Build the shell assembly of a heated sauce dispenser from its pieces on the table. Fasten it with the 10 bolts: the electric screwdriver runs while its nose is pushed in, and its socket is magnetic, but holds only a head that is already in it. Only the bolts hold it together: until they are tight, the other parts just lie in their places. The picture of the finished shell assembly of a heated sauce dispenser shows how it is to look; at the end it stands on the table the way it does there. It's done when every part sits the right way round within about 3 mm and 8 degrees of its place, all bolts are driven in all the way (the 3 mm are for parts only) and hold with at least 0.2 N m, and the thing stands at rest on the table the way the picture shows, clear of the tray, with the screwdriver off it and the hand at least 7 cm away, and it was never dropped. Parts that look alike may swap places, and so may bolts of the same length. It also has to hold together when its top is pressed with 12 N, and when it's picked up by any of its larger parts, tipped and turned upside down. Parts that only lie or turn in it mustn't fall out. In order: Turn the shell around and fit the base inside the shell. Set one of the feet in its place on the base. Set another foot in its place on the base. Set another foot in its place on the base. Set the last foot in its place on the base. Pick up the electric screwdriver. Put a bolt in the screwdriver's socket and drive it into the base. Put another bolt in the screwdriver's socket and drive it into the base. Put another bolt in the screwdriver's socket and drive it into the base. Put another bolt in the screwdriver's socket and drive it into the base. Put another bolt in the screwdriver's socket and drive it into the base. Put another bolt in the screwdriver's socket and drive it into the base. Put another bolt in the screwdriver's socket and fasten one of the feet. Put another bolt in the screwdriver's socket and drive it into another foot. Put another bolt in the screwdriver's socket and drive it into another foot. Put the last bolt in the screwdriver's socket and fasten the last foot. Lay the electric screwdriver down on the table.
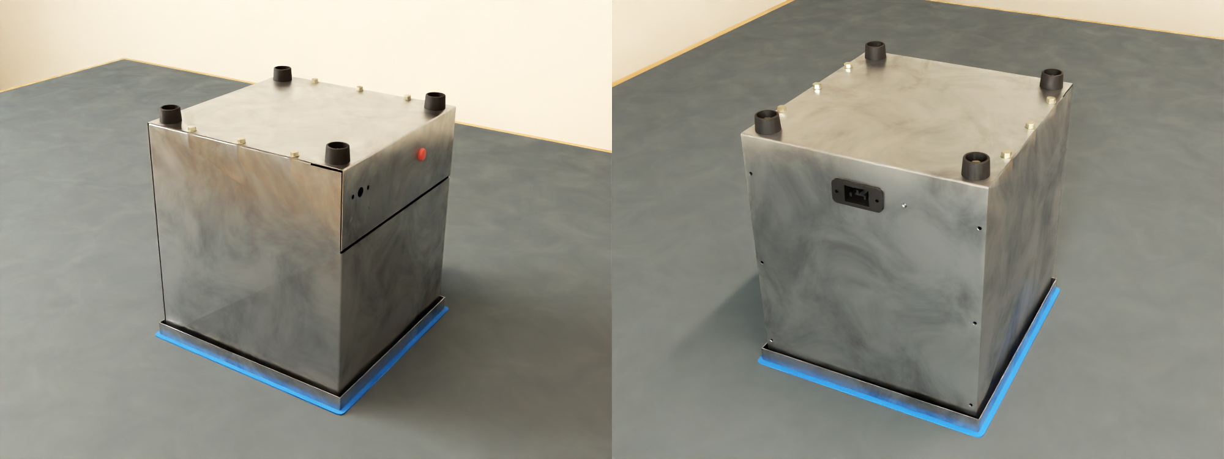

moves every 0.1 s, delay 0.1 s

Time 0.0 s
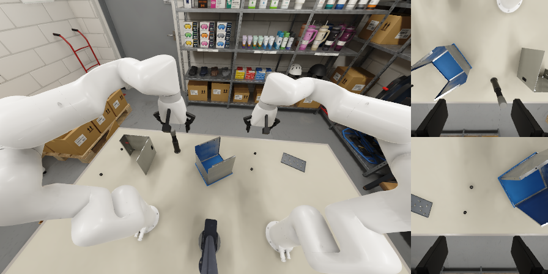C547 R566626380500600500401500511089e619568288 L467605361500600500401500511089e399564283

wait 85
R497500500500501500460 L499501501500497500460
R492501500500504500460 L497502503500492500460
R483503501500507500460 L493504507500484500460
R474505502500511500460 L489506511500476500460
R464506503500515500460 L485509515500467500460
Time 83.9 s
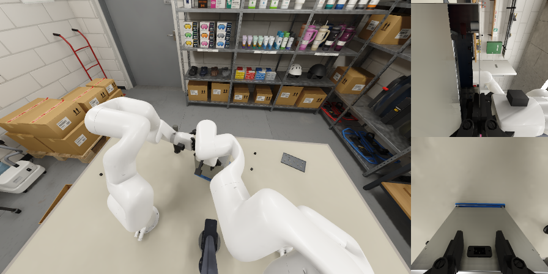C547 R501654346502600504409500541048e539588244 L494648371591499459499400500000e439570328

hold
L500499500
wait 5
R500500501500500500474
hold
hold
hold
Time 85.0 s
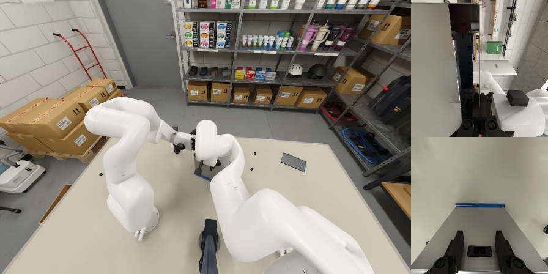C547 R501655346502600504409500541044e539588244 L494649371591500459500400500000e439570328

hold
R501500500
hold
L500499500
hold
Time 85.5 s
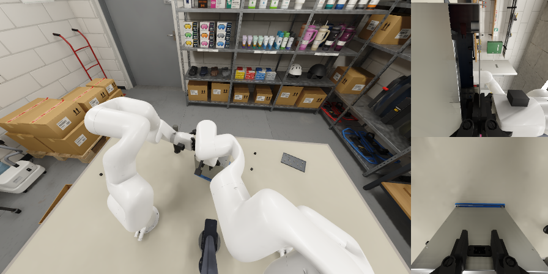C547 R501654346502600504409500541034e539588244 L494649371591500459500400500000e439570328

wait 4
L500499500500500499514
L500499500500500499503
hold
hold
hold
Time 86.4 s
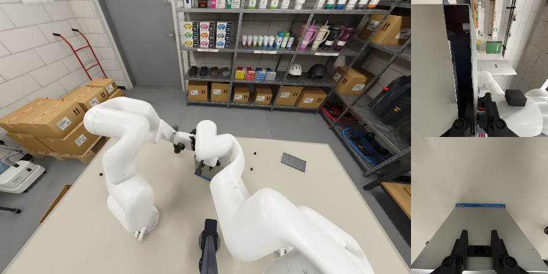C547 R501655346502600504409500541034e539588244 L494648371591499459499400500015e439570328

hold
hold
hold
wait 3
L498501501
L496500502
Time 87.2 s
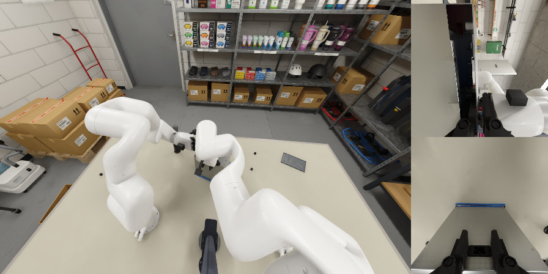C547 R501655346502600504409500541034e539588244 L494648371591499459499400500008e439570329

L492500504
L488500506
L483499509
L479498510
L474495513
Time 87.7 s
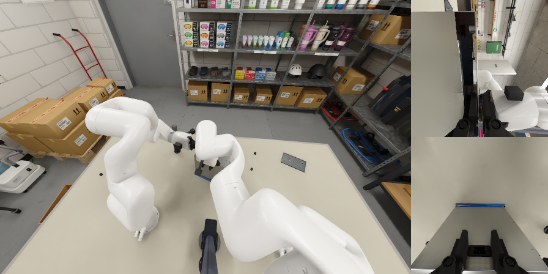C547 R501655346502600504409500541034e539588244 L489648373591499459499400500008e438571330

R500500501 L472494513
R500502501 L472493513
R500504501 L474492512
R501504500 L479492510
R501504500 L485494506
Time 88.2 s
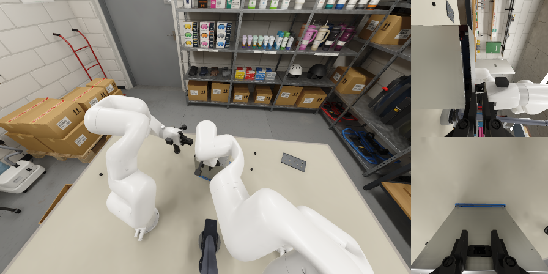C547 R501656346502600504409500541034e538588244 L475645380591499459499400500008e435573335

R501504500 L492498503
R500503501
R500501501
hold
hold
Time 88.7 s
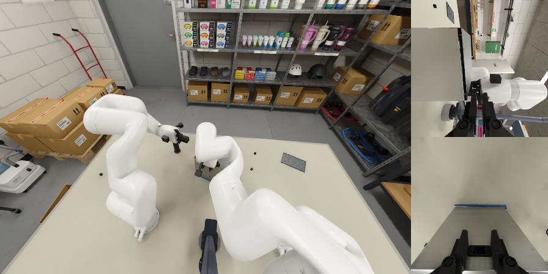C547 R501657346502600504409500541034e538589244 L471644381591499459499400500008e433573336

hold
hold
hold
R500501501
R500502501
R500503501
R500504500
R500500500500500500500
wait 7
R500501501
R499501501
hold
hold
R499501501
hold
R500501501
R501501500
R502501500
hold
R503501499
hold
hold
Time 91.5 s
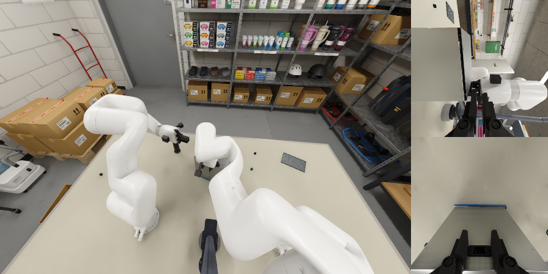C547 R501658346502600504409501541034e538588244 L471644381591499459499400500008e433573336

R502501500500500500500
hold
R501501501
hold
R500501501
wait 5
R500502501
R500503501
R500504501
R500506501
R500500500500500500500
hold
hold
hold
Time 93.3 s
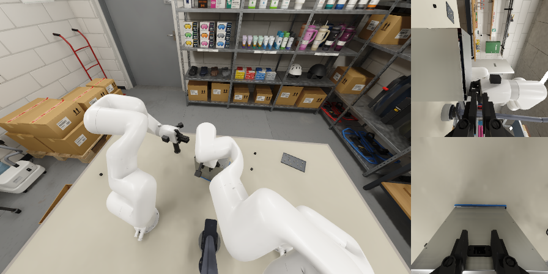C547 R501658346502600504409500542034e538588244 L471644381591499459499400500008e433573336

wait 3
R500500501
R500501501
R499501502
hold
R498501502
hold
R499501502
R501501501
hold
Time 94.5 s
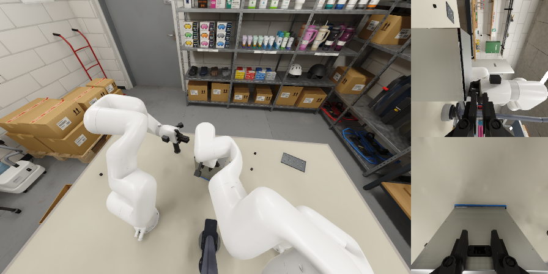C547 R500658346503600504409501542034e538588245 L471644381591499459499400500008e433573336

R503500500
hold
R504501499
hold
hold
R503501500500500500500
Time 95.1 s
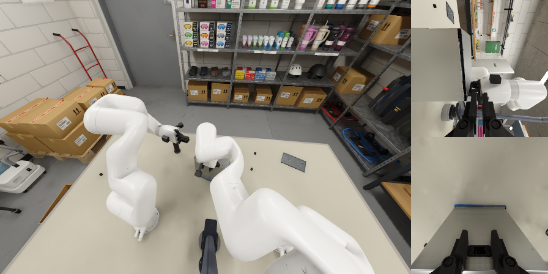C547 R501658346502600504409500541034e539588244 L471644381591499459499400500008e433573336

R502501500
R501501501
hold
R500501501
hold
hold
hold
hold
hold
R500502501
R500503501
R500504501
R500505501
R500500500500500500500
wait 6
R500500501
R499501501
R499501502
R498501502
hold
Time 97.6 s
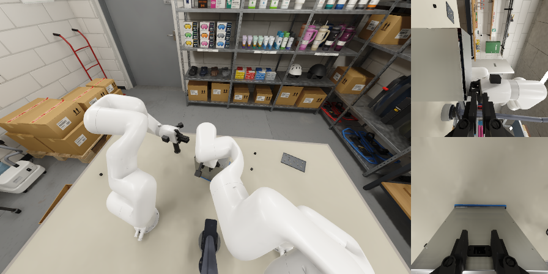C547 R501658346502600504409500542034e539588244 L471644381591499459499400500008e433573336

R498501502
hold
R500501501
R502500500
R503500500
R504501500
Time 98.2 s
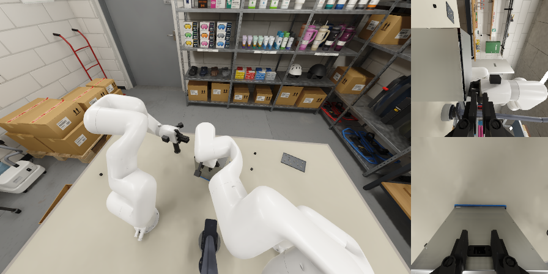C547 R500658346503600504409501542034e538588245 L471644381591499459499400500008e433573336

R504501500
R504501500
R504501500
hold
hold
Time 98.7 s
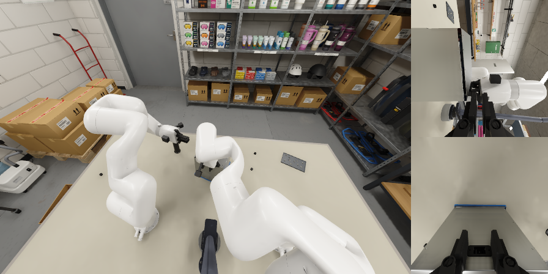C547 R501658346502600504409500541034e539588244 L471644381591499459499400500008e433573336

R502502501
R501502501
hold
hold
hold
hold
hold
hold
hold
R501503501
R500504501
R501506501
R500500500
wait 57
R500500501
R500500501501499499500
R500500502502499499500
hold
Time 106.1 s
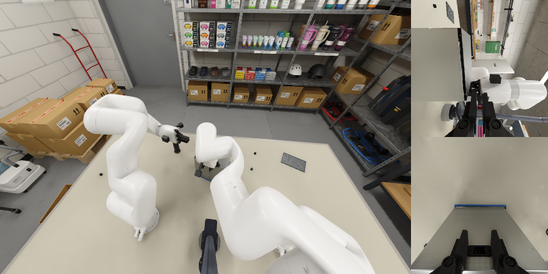C547 R501658346502600504409500542034e539588244 L471644381591499459499400500008e433573336

R499500502
hold
hold
R499500502
hold
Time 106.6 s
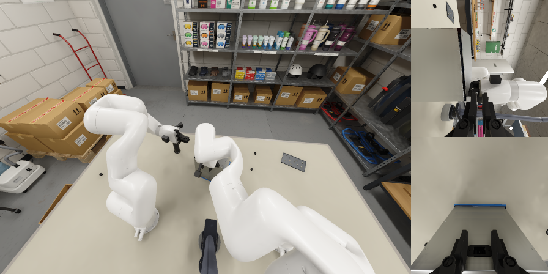C547 R501658346503600505409501542034e539588244 L471644381591499459499400500008e433573336

hold
hold
R499500502
hold
hold
hold
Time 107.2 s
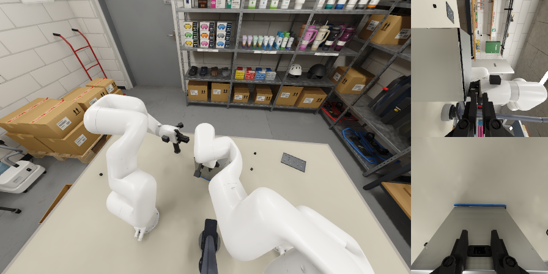C547 R500658346503600505409501541034e538588244 L471644381591499459499400500008e433573336

hold
R501499501
hold
hold
R500498501501500500500
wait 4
R500500501
R500501502
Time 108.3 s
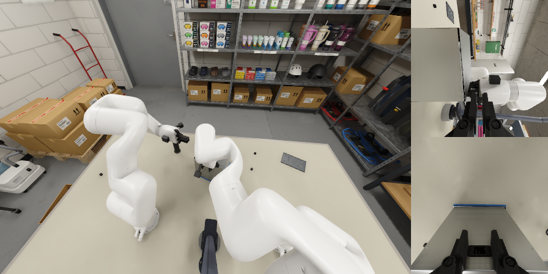C547 R500659346503600505409500541034e539588244 L471644381591499459499400500008e433573336

R500502502
R501502501
R501502501
R501502501
R501503501
R501504501
R500500500500500500500
R501500501
hold
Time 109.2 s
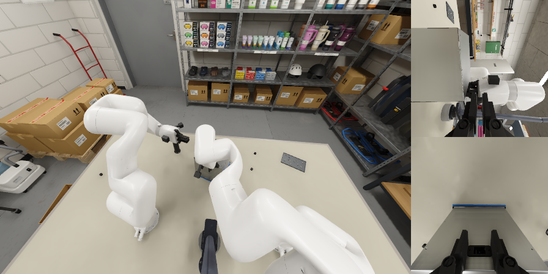C547 R500659346502600506409500541034e539588244 L471644381591499459499400500008e433573336

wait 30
R501500501501500500515
R501500501501500500513
hold
hold
R502500500500500499500
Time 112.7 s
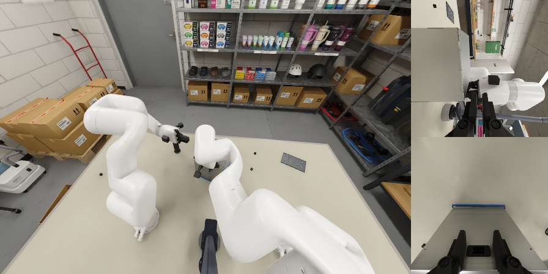C547 R500659346502600506409499541045e539588244 L471644381591499459499400500008e433573336

hold
hold
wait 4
R501498500
R501494500
R501488500
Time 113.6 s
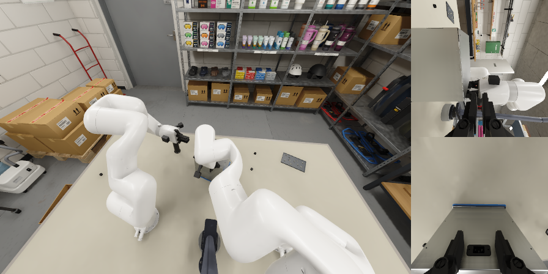C547 R500659346503600506409500541047e539588244 L471644381591499459499400500008e433573336

R500481501
R502472504
R504465508e503493507
R507459514
R508458516
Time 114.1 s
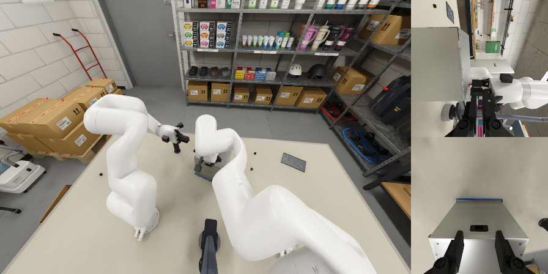C547 R501646348503600507409499542047e540586245 L471644381591499459499400500008e433573336

R507460516
R507466514e501491516
R504476510
R503485506
R501493503
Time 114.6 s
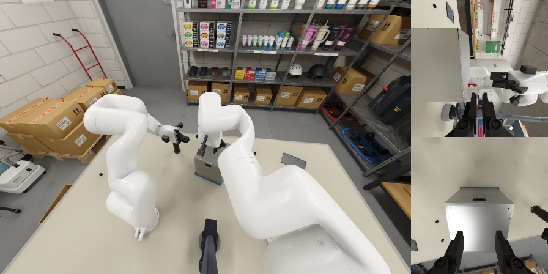C547 R504629355503600506409500541047e541581252 L471644381591499459499400500008e433573336

R500497501
hold
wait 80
L499501500
L496505500500500502500
L488513500500500506500e493500502
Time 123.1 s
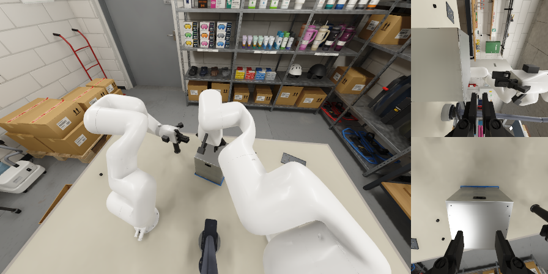C547 R505628355503600506409500541047e542580254 L471644381591499459499400500008e433573336

L478524500499501511500e485500503
L465535500499501516500e479501505
L452545500500502520500e474502505
L438550501503503524500e469502504
L425552503505503527500e465501500
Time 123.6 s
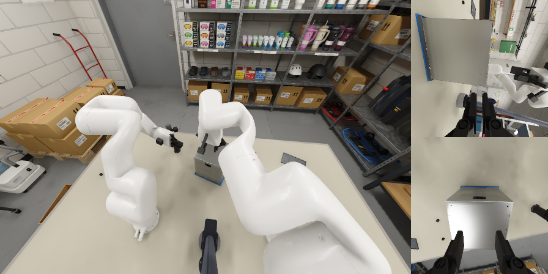C547 R505628355503600506409500541047e542580254 L458657381588519457521402499008e426573337

L411552506507502530500e462500496
L404545511511502531500e462499491
L394536519516504534500e463497484
L387525524518504534500e465496480
L391511529520504533500e471496477
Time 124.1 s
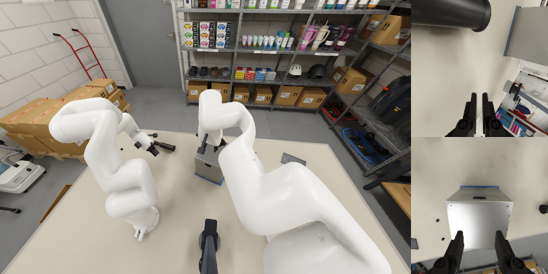C547 R505628355503600507409500541047e542580253 L412682385563567460566427483008e406573334

L390499531522503532500e475495475
L401487530521503529500e481495475
L414480527519502526500e485495477
L428476522516502522500e489496480
L448478516512502517500e494496485
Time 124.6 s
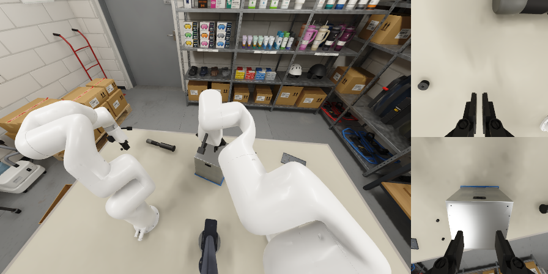C547 R505628355503600506409500541047e542580254 L359681399517598487590479462008e393572323

L467483511509502511500
L485491506505501506500
hold
hold
hold
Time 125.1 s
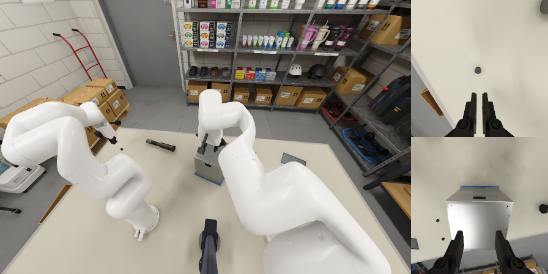C547 R505628355503600506409500541047e542580254 L342674403500600500591500459008e392571318

hold
L501501500500500500522
L501503500
L500506500
L500512500
